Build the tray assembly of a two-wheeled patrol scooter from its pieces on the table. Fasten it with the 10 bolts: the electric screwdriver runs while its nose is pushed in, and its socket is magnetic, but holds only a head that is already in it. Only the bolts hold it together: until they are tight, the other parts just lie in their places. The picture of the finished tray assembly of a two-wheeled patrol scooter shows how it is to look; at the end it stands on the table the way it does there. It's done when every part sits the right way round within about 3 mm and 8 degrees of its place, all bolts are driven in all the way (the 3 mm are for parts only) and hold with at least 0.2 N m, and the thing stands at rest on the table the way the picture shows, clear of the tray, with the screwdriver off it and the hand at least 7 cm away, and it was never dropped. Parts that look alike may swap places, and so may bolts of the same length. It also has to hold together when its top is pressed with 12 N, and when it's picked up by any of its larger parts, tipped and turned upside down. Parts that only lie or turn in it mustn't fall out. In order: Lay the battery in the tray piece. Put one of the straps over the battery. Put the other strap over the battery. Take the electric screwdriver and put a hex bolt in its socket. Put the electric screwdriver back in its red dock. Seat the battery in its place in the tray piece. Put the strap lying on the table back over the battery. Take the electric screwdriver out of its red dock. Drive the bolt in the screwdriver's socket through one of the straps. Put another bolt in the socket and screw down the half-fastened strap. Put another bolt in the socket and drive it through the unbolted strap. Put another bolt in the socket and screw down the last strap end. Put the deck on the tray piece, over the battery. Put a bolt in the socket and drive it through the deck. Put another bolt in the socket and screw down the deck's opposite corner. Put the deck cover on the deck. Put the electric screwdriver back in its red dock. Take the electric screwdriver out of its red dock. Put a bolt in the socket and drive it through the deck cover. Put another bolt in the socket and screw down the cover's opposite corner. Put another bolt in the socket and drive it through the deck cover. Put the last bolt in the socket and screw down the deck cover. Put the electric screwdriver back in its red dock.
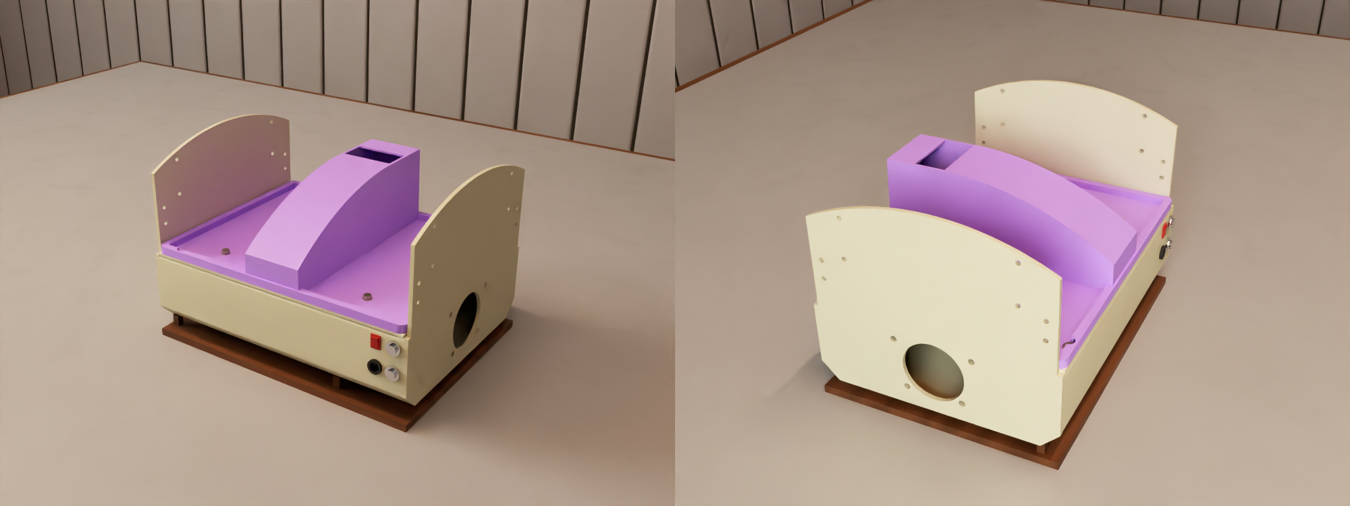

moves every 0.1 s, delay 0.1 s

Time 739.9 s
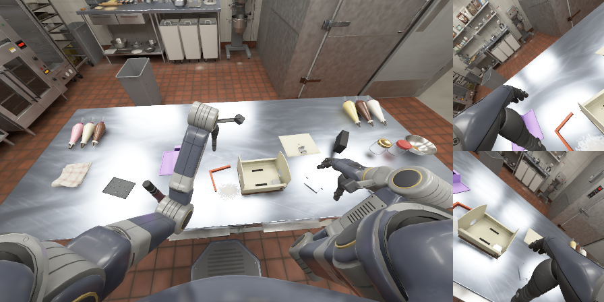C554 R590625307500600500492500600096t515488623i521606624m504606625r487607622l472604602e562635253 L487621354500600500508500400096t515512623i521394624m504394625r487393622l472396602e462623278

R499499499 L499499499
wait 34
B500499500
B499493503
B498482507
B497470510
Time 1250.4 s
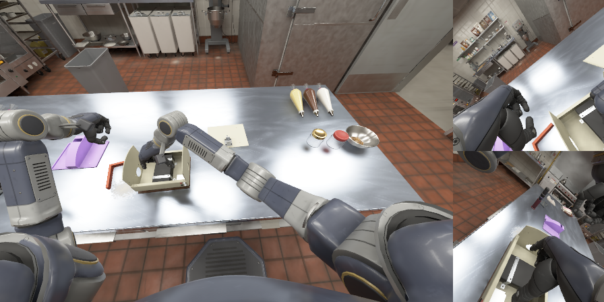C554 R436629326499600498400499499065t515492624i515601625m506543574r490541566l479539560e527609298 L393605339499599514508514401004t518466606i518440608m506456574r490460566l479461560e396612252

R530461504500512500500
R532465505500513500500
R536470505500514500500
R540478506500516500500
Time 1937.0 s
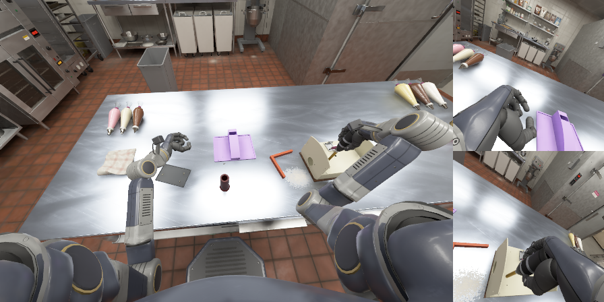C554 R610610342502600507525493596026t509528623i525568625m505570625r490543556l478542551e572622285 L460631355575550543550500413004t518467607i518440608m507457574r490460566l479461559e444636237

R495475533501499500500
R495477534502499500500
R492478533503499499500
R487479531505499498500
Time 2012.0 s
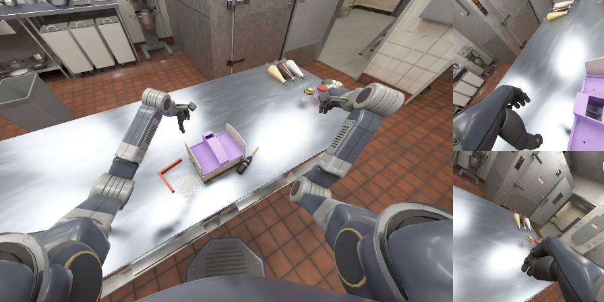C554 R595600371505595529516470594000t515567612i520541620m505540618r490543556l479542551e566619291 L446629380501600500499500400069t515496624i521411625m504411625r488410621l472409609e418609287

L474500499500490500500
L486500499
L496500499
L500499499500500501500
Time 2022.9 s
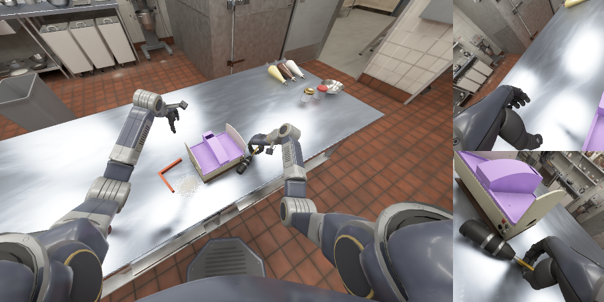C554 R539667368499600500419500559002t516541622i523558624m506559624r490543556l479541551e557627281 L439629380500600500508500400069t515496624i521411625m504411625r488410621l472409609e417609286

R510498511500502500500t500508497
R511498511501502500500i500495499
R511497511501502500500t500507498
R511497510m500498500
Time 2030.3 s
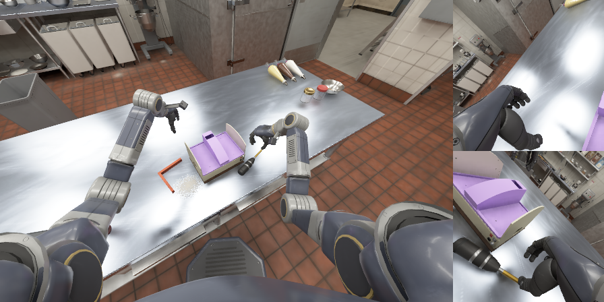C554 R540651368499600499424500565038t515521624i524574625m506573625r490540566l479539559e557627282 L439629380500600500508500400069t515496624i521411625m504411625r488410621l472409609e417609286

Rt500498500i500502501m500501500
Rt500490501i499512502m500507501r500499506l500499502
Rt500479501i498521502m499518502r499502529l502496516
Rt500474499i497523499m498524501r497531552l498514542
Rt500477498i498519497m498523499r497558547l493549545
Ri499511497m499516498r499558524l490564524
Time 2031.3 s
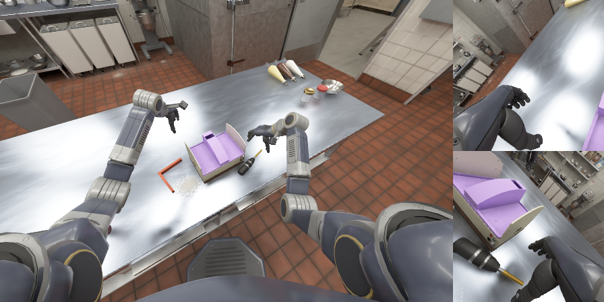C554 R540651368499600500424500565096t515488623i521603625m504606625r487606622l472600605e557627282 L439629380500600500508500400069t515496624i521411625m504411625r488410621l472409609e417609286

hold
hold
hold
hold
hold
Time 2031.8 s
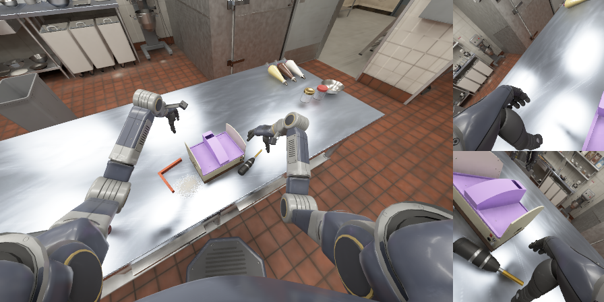C554 R540651368499600500424500565096t515488623i521605624m504606625r487607622l472604602e557627282 L439629380500600500508500400069t515496624i521411625m504411625r488410621l472409609e417609286

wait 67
Rt500505501i500497501m500497500r500497500l500498501
R500500497i500496501m500495500r500495500l500497502
R501502495t500507501i500493501m500492500r500493500l500495503
R501504493t500507501i500491500m500488500r500488500l501493503
R500505492t500509500m500488500r500488500l501491504
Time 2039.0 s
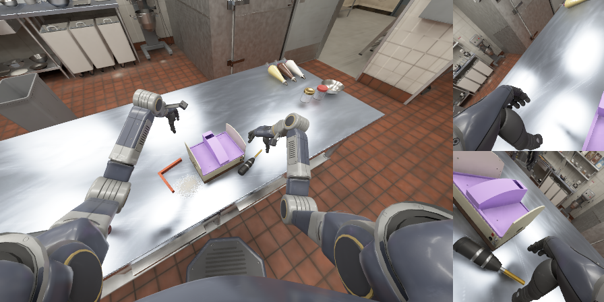C554 R540653367499600500424500565085t515496624i521595627m504597625r487598622l472598605e557628280 L439629380500600500508500400069t515496624i521411625m504411625r488410621l472409609e417609286

R500505491t500512500i500496498m500488500r500489500l500492503
R500505491t500511500i500493499m500488500r500488500l500490503
R500510492500500499500t500512500i500490500m500488500r500488500l500484501
R500514494t500511500i500489500m500488500r500488500l500486500
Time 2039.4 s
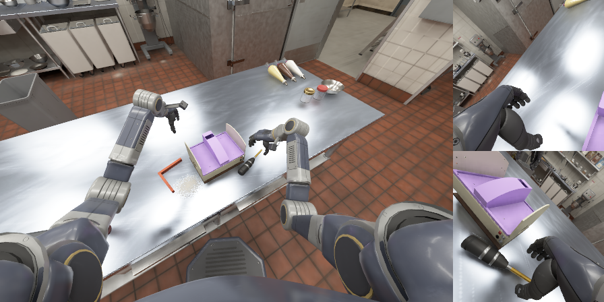C554 R540656363500600500424500565059t515510625i521586626m504581625r487582622l472584610e557629277 L439629380500600500508500400069t515496624i521411625m504411625r488410621l472409609e417609286

R500516496t500510500i500489500m500495500r500495500l500491500
R500515499t500508500i500490500m500495500r500495500l500497500
R500514499t500502500i500495500
R500512499t500499500i500499500m499500500
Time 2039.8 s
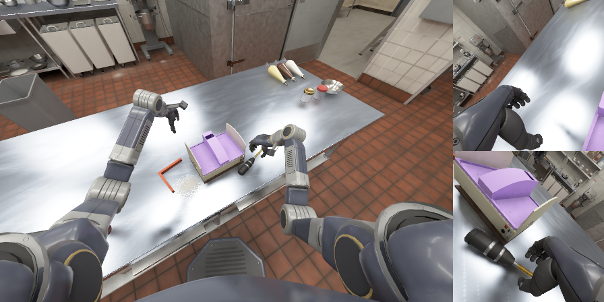C554 R540663363500600499424500565039t515520625i521574626m504573625r488574622l472575609e557631274 L439629380500600500508500400069t515496624i521411625m504411625r488410621l472409609e417609286

R500509499t501504499i500497499m500498499
R500506500t501511498i500493499m500497499
Rt501517496i500491498m500495499
R500500499t500498501i500502501m500500501
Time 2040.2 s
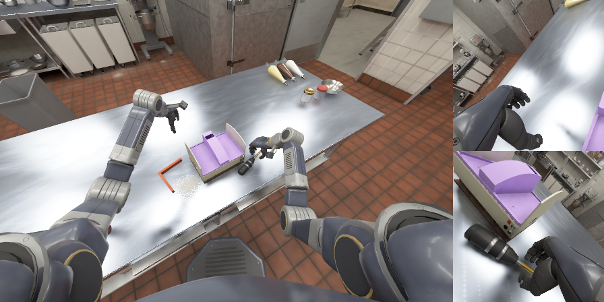C554 R540666363500600499424500565025t516529623i521567624m504571624r488573622l472575609e556631274 L439629380500600500508500400069t515496624i521411625m504411625r488410621l472409609e417609286

Rt499492502m500502501
Ri500505501
hold
hold
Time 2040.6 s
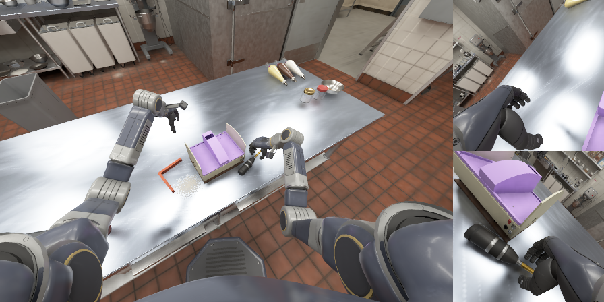C554 R540666363500600500424500565036t515521625i521572625m504572625r488573622l472575609e556631274 L439629380500600500508500400069t515496624i521411625m504411625r488410621l472409609e417609286

hold
Rt500506500i500495500m500495500r500495500l500495500
hold
Ri500495500m500495500r500495500l500495500
Rt501505499m500499500l500498500
Rt501509498i500496499m500498499r500494500l500494500
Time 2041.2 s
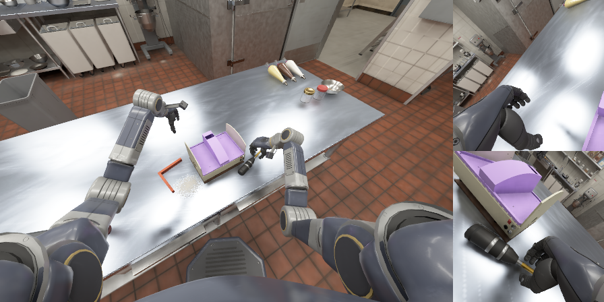C554 R540666363500600500424500565025t515527625i521567625m504567625r488568622l472569609e556631274 L439629380500600500508500400069t515496624i521411625m504411625r488410621l472409609e417609286

Rt501511497i500495499m500497499r500494500
Rt500509498i500495499
Rl500498500
Rt500503499i500498499m500498500r500498500l500498500
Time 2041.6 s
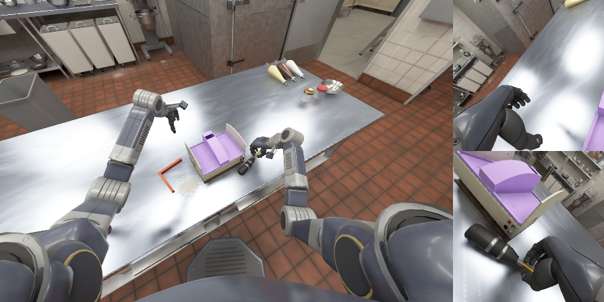C554 R540666363500600500424500565010t516538622i521562624m504564624r488562622l472564609e556631274 L439629380500600500508500400069t515496624i521411625m504411625r488410621l472409609e417609286

Rt500503499i500497499
Rm500498500r500498500l500498500
Rr500498499
Rt500504499r500498499
Rm500499500r500498499
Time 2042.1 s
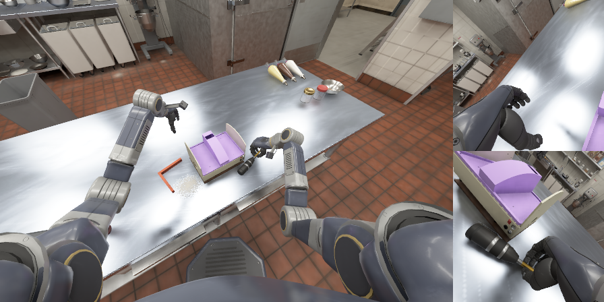C554 R540666363500600500424500565008t516538622i521561624m504562624r487560622l472561609e556631274 L439629380500600500508500400069t515496624i521411625m504411625r488410621l472409609e417609286

Ri500497500
hold
Rl500499500
Rt501505499i500497499m500499500r500499500
hold
R501500499i500496499l501499500
R502500498t500506498m500498499
R503500497r500498499
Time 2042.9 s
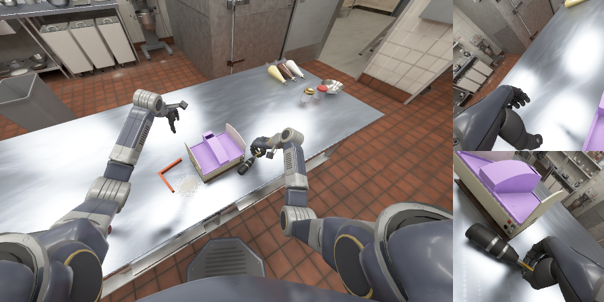C554 R541666363500600500424500565007t516539623i521560625m504561625r487560622l473560609e557631274 L439629380500600500508500400069t515496624i521411625m504411625r488410621l472409609e417609286

R504500495l500499500
R504500494
R505500495m500499500
R505500495i500495498
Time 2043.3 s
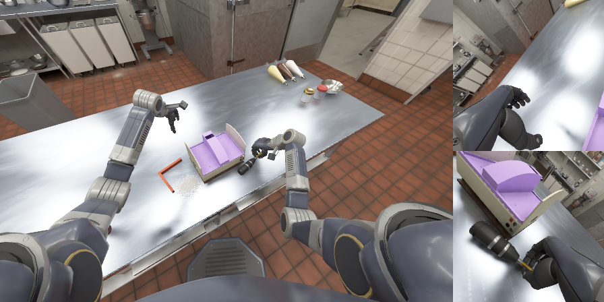C554 R542666361500600500424500565006t516539622i521561625m504561624r487559621l473559609e557631272 L439629380500600500508500400069t515496624i521411625m504411625r488410621l472409609e417609286

R505500494
R505500494t501505499
R505499495m500499500
R505499495t500498501i499499500m500501500
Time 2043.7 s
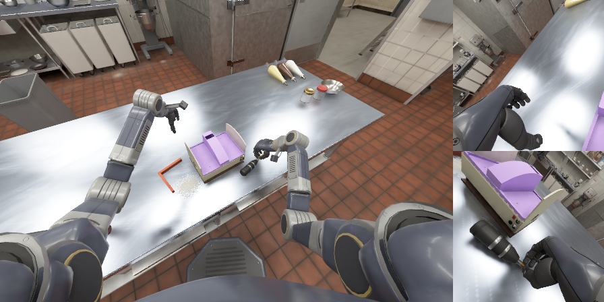C554 R545666359500600500424500565001t516543622i521558624m504560624r487559621l473559609e557632271 L439629380500600500508500400069t515496624i521411625m504411625r488410621l472409609e417609286

R505500495m500500501
R504500496t500498501i500500501l500499500
R503499496m500499500
R503499497t500502499
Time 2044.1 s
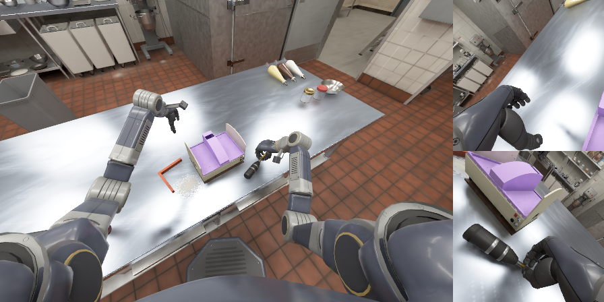C554 R546666357500600500424500565004t516540623i521558625m504560625r487559621l472558609e557632269 L439629380500600500508500400069t515496624i521411625m504411625r488410621l472409609e417609286

Rt500503499i500498499m500499499l500499500
Ri500498500m500499500
Rt500501500
hold
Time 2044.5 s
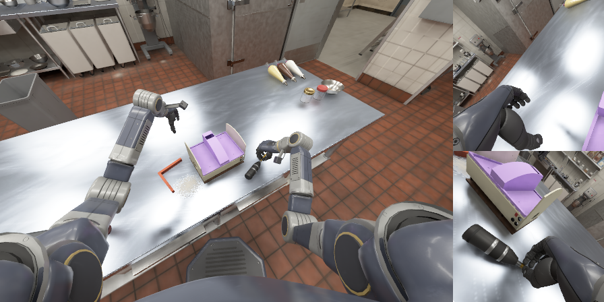C554 R547666357500600500424500565001t516542622i521558625m504559625r487559621l472557609e557632269 L439629380500600500508500400069t515496624i521411625m504411625r488410621l472409609e417609286

Ri500498499l500499500
Rt500501500m500499500
R500501499i500499500
Rt500501500i500500501m500501500l500501500
Rt500499500i500502501m500502500r500501500l500502500
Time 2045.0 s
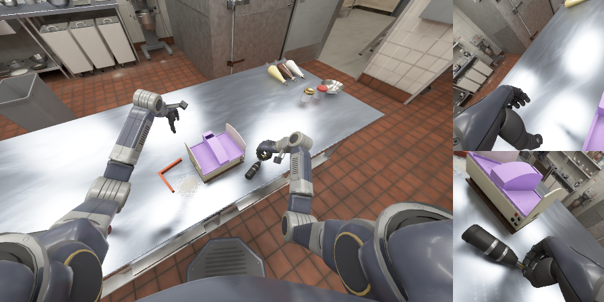C554 R547666357500600500424500565001t515542622i521558625m504559625r487559621l472557609e557632269 L439629380500600500508500400069t515496624i521411625m504411625r488410621l472409609e417609286

Rt500498500i500502500m500503500r500502500l500503500
Rm500501500
hold
Rt500493500i500506500m500505500r500505500l500507500
Rt500489501i500508500r500506500l500508500
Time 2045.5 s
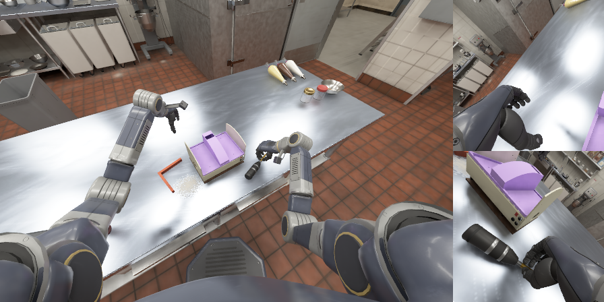C554 R547666357500600500424500565006t515539623i521560625m504560625r487561621l472559609e557632269 L439629380500600500508500400069t515496624i521411625m504411625r488410621l472409609e417609286

Rt500487502i500506500m500505501l500508500
Rt500493501i500502500r500502501
Rt500492501i500505500m500507500r500506501l500508500
Ri500506500r500506500
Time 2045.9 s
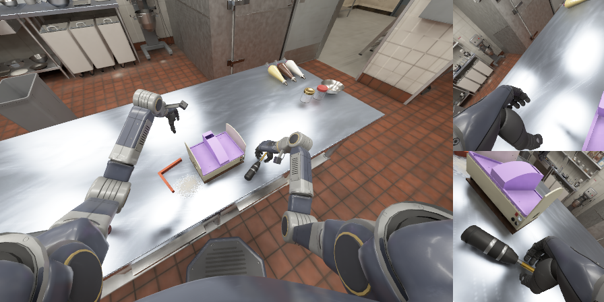C554 R547666357500600500424500565024t515527624i521567625m504566625r487567622l472569609e557632269 L439629380500600500508500400069t515496624i521411625m504411625r488410621l472409609e417609286

Rm500505500
Rt500498500i500502500
hold
hold
hold
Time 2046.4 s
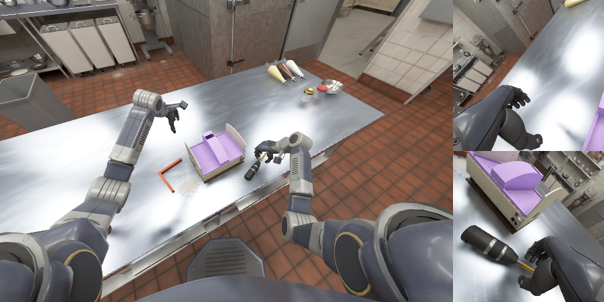C554 R547666357500600500424500565035t515522624i521572625m504572625r487572621l472575609e557632269 L439629380500600500508500400069t515496624i521411625m504411625r488410621l472409609e417609286

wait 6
R500499499
R500496500
R500492500
R500488499
R499485497
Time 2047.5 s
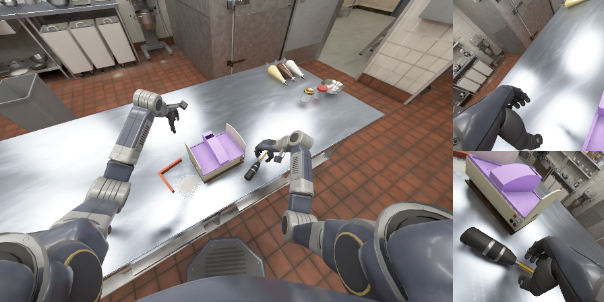C554 R547663357500600500424500565035t515522624i521572625m504572625r487572621l472575609e557632270 L439629380500600500508500400069t515496624i521411625m504411625r488410621l472409609e417609286

R496486492501500501500
R493488487502500502500t500496500i500503500m500503500r500504500l500503500
R491490485502500503500
R489491483502500504500t500497500
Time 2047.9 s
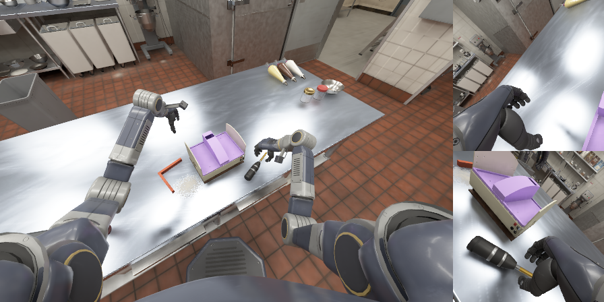C554 R544658353497600502424497565040t515519624i521575625m504574625r487575621l472577609e556633266 L439629380500600500508500400069t515496624i521411625m504411625r488410621l472409609e417609286

R488492482503500503500
R488493481503500503500t500496500i500504500m500505500r500504500l501505500
R487494481503500504500t500495500i500505500r500505500
R488494482503500503500m500504500l500504500
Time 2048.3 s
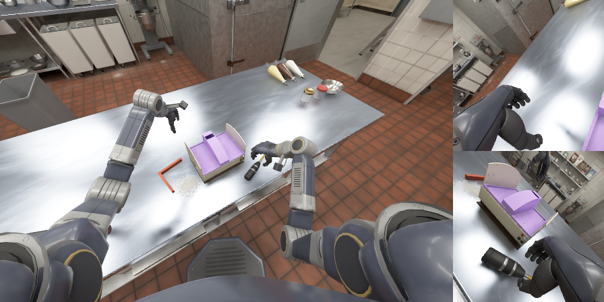C554 R538655345492599507425490565048t515515624i521578625m504579625r487579621l473581609e554635257 L439629380500600500508500400069t515496624i521411625m504411625r488410621l472409609e417609286

R490495485502500502500
R493496488501500502500l500501500
hold
R500499498
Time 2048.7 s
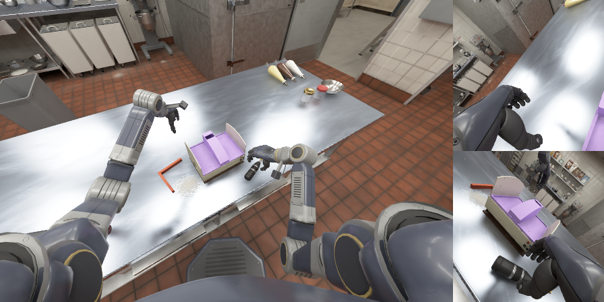C554 R535653340490599509425486565052t515513624i521580625m504580625r487581621l472583609e553636252 L439629380500600500508500400069t515496624i521411625m504411625r488410621l472409609e417609287

hold
hold
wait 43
R500501499500499500500
R499505500499498499500
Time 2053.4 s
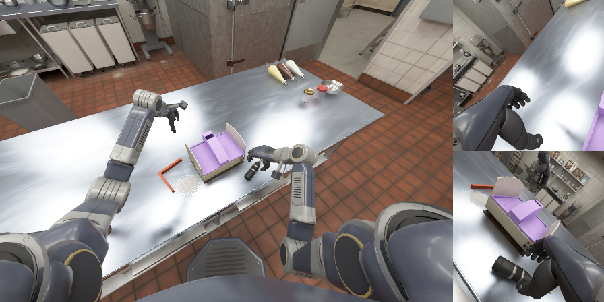C554 R535653340490599509425486564052t515513624i521580625m504580625r487581621l473583609e554636252 L439629380500600500508500400069t515496624i521411625m504411625r488410621l472409609e417609286

R499510500498497498500
R498514501498496498500
R498516501498496497500
R499515501
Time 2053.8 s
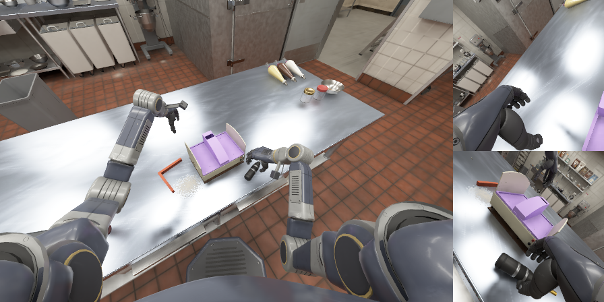C554 R534659341493600505421491560052t515513624i521580625m504580625r487581621l473583609e554636253 L439629380500600500508500400069t515496624i521411625m504411625r488410621l472409609e417609286

R499514500499499499500
R499512499
R499510500
R499508500
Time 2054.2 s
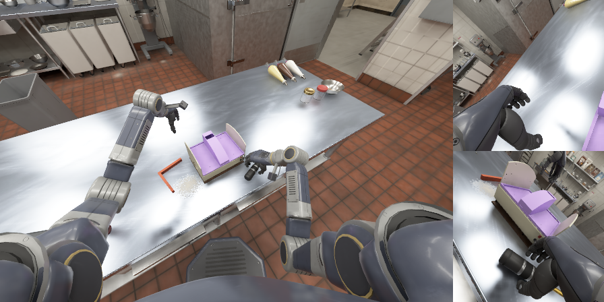C554 R534665341494600504420493560052t515513624i521580625m504580625r487581621l473583609e554636253 L439629380500600500508500400069t515496624i521411625m504411625r488410621l472409609e417609286

R499505500
R499502500
hold
hold
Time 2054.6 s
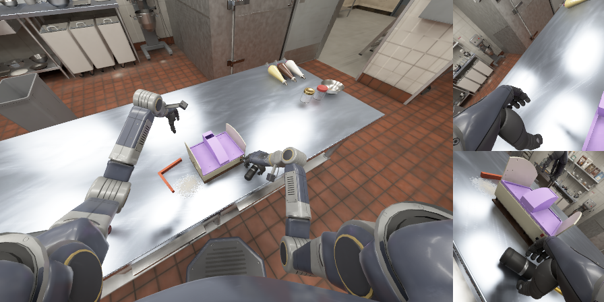C554 R533666341494600504420493560052t515513624i521580625m504580625r487581621l473583609e554636253 L439629380500600500508500400069t515496624i521411625m504411625r488410621l472409609e417609286

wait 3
Rt500505500i500495500m500495500r500495500l500496500
Rt501507500i500497500m500498500l500495500
Rt501517498i500492499m500496499
Rt502527493i499486497m500493498
Rt502522494m500492498r500495500l500494500
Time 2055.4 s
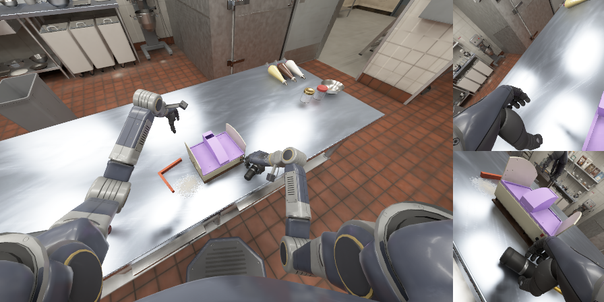C554 R534667341494600504420493560032t516527623i521573625m504575624r487576621l472578609e554636253 L439629380500600500508500400069t515496624i521411625m504411625r488410621l472409609e417609286

Rt502522493i499485497m500493499
R500499499t502520494i500485497l500496500
Rt502523492i500482496m500490498r501496499l500496500
Rt502525492i500482496l500496500
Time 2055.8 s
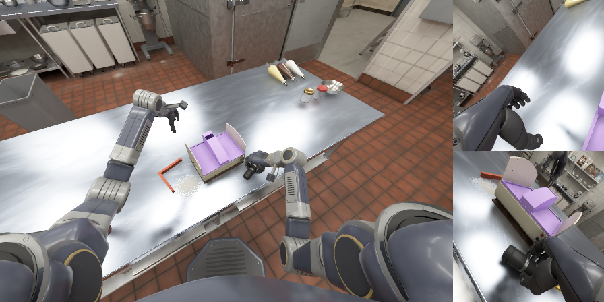C554 R534667341494600504420493560030t516528623i521573625m504573625r487572621l472572609e554636252 L439629380500600500508500400069t515496624i521411625m504411625r488410621l472409609e417609286

Rt502525491
Rt502526491m501491498r500498500
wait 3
Rr500497500
R500498499
R500494499
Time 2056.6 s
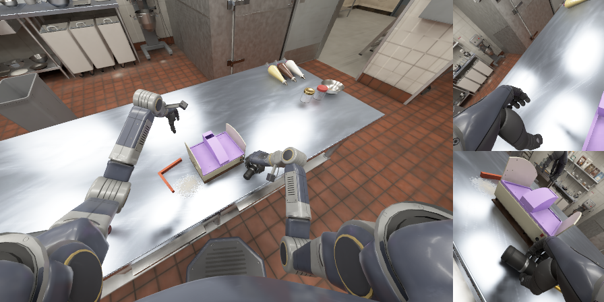C554 R534666341494600504420493560030t516527624i521572625m504572625r487572622l472569609e554636252 L439629380500600500508500400069t515496624i521411625m504411625r488410621l472409609e417609286

R500489499r500497499
R500483499r500497499
R500481499t502527490
R501480499m500492498
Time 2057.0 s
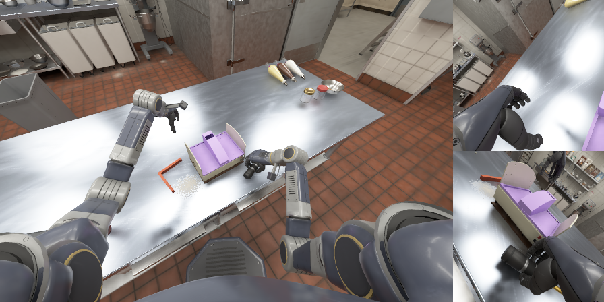C554 R533661341494600504420493560030t516527624i521571625m504572625r487571621l472569609e554636254 L439629380500600500508500400069t515496624i521411625m504411625r488410621l472409609e417609286

R501481498
R501484498
R501488499
hold
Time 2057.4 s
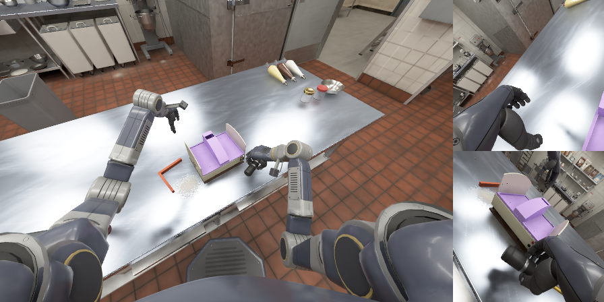C554 R534655341494600504420493560030t516527624i521572625m504572625r487571621l472569609e554636256 L439629380500600500508500400069t515496624i521411625m504411625r488410621l472409609e417609286

hold
hold
hold
R500498499
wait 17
Rt501527490
hold
hold
hold
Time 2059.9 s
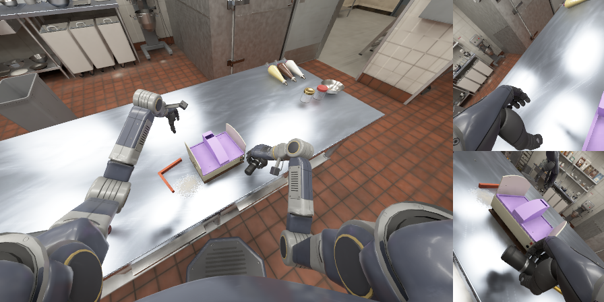C554 R534654341494600504420493560030t516527624i521571625m504572625r487571621l472569609e554636256 L439629380500600500508500400069t515496624i521411625m504411625r488410621l472409609e417609286

hold
hold
Rm500491497
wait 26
Rm501491497
hold
Rt500527490
hold
hold
Rt501527490r500498500
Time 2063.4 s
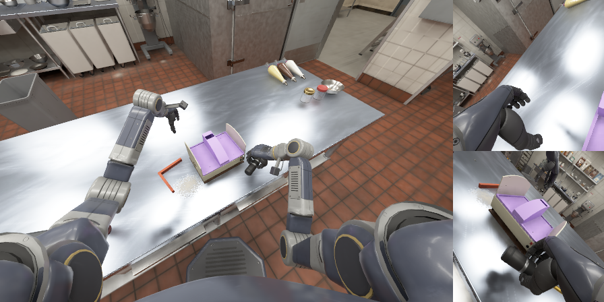C554 R534654341494600504420493560030t515527624i521571625m504572625r487571621l472569609e554636256 L439629380500600500508500400069t515496624i521411625m504411625r488410621l472409609e417609286

hold
hold
Rr500497499
hold
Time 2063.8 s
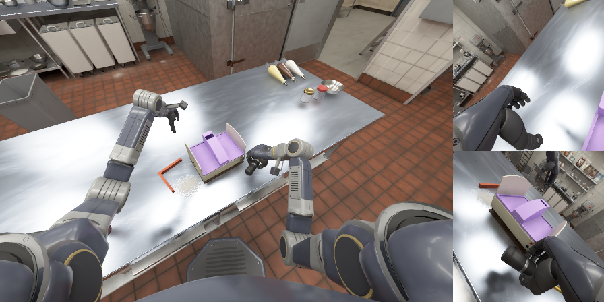C554 R534654341494600504420493560030t515527624i521571625m504572625r487571622l472569609e554636256 L439629380500600500508500400069t515496624i521411625m504411625r488410621l472409609e417609286

hold
hold
hold
Rt502527490
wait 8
R500496499
R501489499
